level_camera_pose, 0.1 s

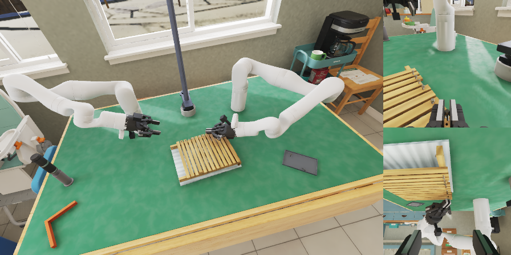R -234 605 595, 85 50 17, -20 0 98, 62. L 33 711 644, -90 31 30, 32 0 95, 6. Camera 795, -7 72 69, 100 10 0
R441651399585550517480500598062 L508678411410531530532500595006

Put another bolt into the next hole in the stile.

L508678411410531530532500595000
